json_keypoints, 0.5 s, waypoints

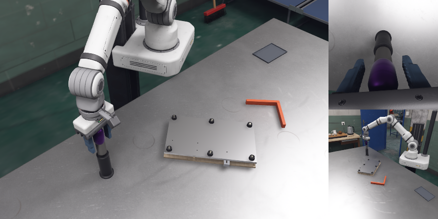R 85 -647 925, 1 0 -100, -31 -95 0, 58. Base. Camera 449 -1152 1651, -22 67 -71, 95 31 0
{"arm": {"points": [84.2, -646.6, 1045.3, 96.8, -609.2, 925.4, 72.8, -683.9, 925.2]}, "base": [0.0, 0.0, 0.000]}

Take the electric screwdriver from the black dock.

{"arm": {"points": [84.4, -647.0, 1042.2, 89.4, -631.9, 922.3, 80.1, -661.1, 922.2]}, "base": [0.1, 0.0, 0.000]}
